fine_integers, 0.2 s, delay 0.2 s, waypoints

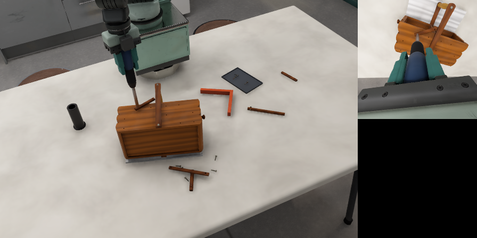R 389 -197 319, 6 0 -100, -16 99 -1, 34. Camera 1240 -337 920, -67 22 -70, 39 92 -8
38927,-19688,31913,-2531,30672,-110,3399

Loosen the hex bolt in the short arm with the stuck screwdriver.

38842,-19729,31918,-2527,30639,-88,0
